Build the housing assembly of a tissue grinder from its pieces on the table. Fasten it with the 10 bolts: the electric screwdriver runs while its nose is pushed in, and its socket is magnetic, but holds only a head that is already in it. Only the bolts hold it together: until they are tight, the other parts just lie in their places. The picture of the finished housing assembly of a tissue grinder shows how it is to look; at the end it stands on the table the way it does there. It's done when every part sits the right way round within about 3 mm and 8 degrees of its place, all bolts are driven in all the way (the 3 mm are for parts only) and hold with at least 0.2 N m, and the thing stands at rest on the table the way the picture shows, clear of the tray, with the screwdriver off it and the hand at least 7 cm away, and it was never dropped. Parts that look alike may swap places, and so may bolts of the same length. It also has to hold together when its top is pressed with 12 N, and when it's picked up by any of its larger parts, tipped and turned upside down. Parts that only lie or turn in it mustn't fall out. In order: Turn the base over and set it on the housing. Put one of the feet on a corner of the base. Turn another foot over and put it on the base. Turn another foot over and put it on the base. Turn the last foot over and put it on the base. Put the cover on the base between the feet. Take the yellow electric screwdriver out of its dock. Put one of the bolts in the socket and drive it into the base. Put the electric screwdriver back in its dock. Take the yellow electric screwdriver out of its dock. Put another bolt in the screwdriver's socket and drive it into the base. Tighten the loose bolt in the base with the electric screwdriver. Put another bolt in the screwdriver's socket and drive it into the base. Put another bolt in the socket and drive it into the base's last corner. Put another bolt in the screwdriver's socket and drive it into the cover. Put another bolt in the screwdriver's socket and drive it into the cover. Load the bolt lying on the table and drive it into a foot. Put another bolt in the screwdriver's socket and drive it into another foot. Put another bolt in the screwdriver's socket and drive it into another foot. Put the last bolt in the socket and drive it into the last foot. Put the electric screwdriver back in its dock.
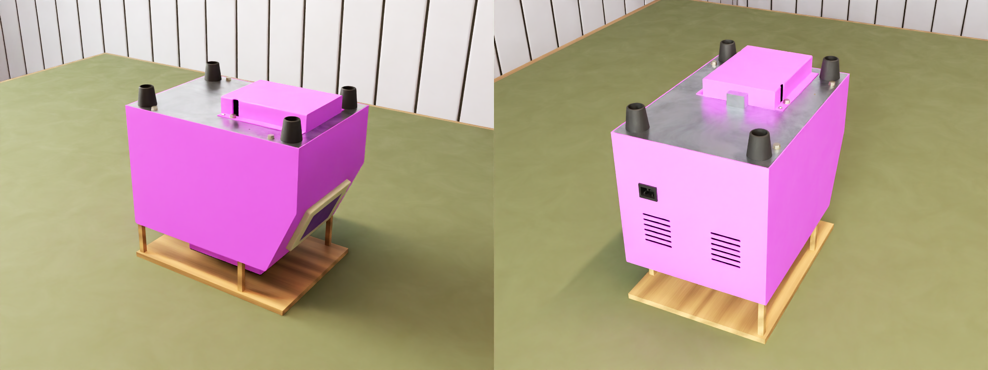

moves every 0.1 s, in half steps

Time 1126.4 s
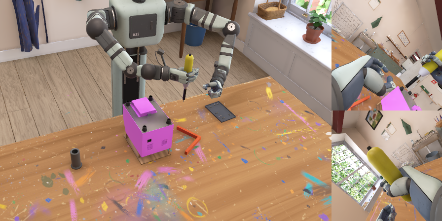C539 R544714574586497550550501414000t511544598i518541604m503537603r490535601e438688604 L560746585418486444443501582006t514474590i515447592m505463562r491466555e597718686

R426498452498506500500 L441446458510504485500
R424498452498508500500 L441444456510504485500
R422494452498508500500 L443440456510504485500
R423498454500506500500 L443442456510504485500
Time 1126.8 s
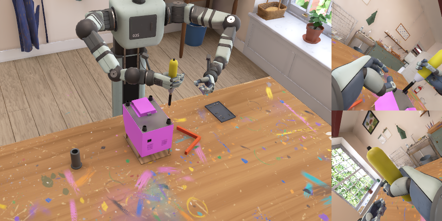C539 R528714562589497545545500411000t511545598i518541604m503537603r490535601e427689603 L547735575416499446446500584006t514474590i515447592m505463562r491466555e594707680

R424500452500506500500 L441442456508504485500
R426502452498506502500 L441442456508504485500
R426502452498506502500 L443442456508504485500
R427500454500508500500 L443442458508504485500
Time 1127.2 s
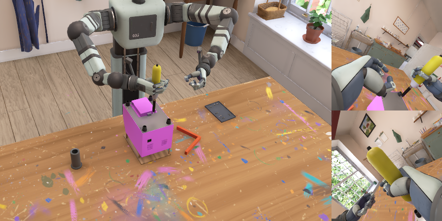C539 R512715551591497541541500409000t511545598i518541604m503537603r490535601e419692603 L535723565415512449449500586006t514474590i515447592m505463562r491466555e587695672

R427498454500508500500 L443444458510504485500
R433500457498506500500 L443444458510504483500e449456457
R442502464498504500500 L441444458508504483500
R457508472500504502500 L448450461506504485500
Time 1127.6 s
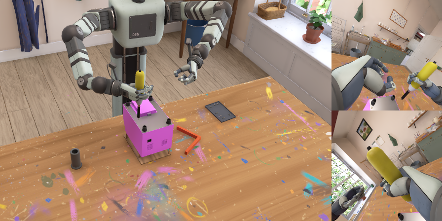C539 R497715541593496537537499407000t511545598i518541604m503537603r490535601e413697603 L522712555415526454452500588006t514474590i515447592m505463562r491466555e577684664

R472512483 L456456467507502487500
R487510493 L469464477505502491500
R498504502498502500500 L480476486504502496500
R503500506 L491486495
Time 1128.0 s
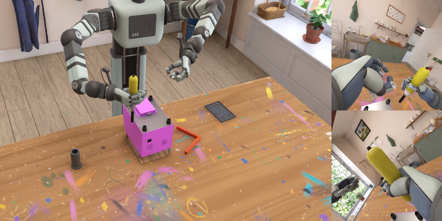C539 R493719537593497536536500407000t511545598i518541604m503537603r490535601e413701602 L515705548416534457454500589006t514474590i515447592m505463562r491466555e567679659

L498494502500500498500
hold
R501496506
hold
hold
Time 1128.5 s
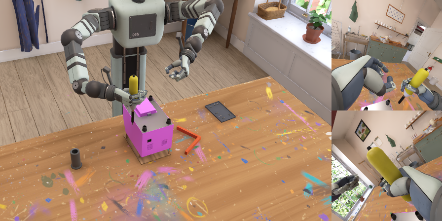C539 R493719538594497535535500406000t511545598i518541604m503537603r490535601e412701602 L514704548417534457454500589006t514474590i515447592m505463562r491466555e566679658

hold
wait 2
Lt500500501i500499500
Lt501504505i499494506
Lt500515513i497482513
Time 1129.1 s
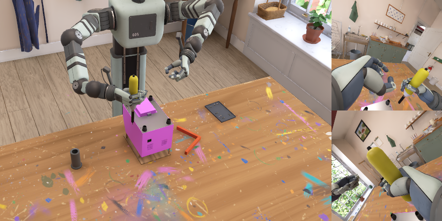C539 R493719538594497535535499406000t511545598i518541604m503537603r490535601e412701602 L514705548417534457454500589011t515477594i514443597m505463562r491466555e566679658

Lt499527513i498471511
Lt500528508i500475505
Lt499521501i501483499
Lt498511498
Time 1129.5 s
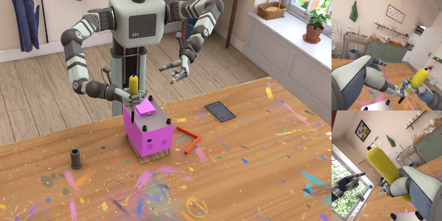C539 R493719538594497535535499406000t511545598i518541604m503537603r490535601e412701602 L514705548417534457454500589057t514507604i513412604m505463562r491466555e566679658

hold
hold
Lt500501500
hold
hold
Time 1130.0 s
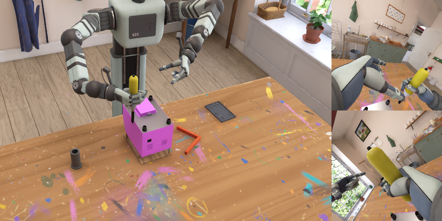C539 R493719538594497535535499406000t511545598i518541604m503537603r490535601e412701602 L514705548417534457454500589061t513511603i513411604m505463562r491466555e566679658

hold
hold
hold
hold
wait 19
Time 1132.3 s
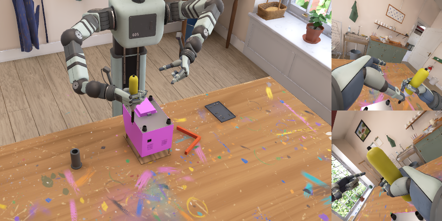C539 R493719538594497535535499406000t511545598i518541604m503537603r490535601e412701602 L514705548417534457454500589061t513511603i513411604m505463562r491466555e566679658

hold
hold
hold
hold
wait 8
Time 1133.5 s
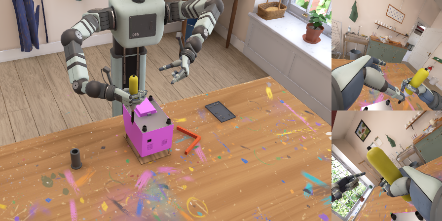C539 R493719538594497535535499406000t511545598i518541604m503537603r490535601e412701602 L514705548417534457454500589061t513511603i513411604m505463562r491466555e566679658

R503496506
R507496505
R515496508
R523498510
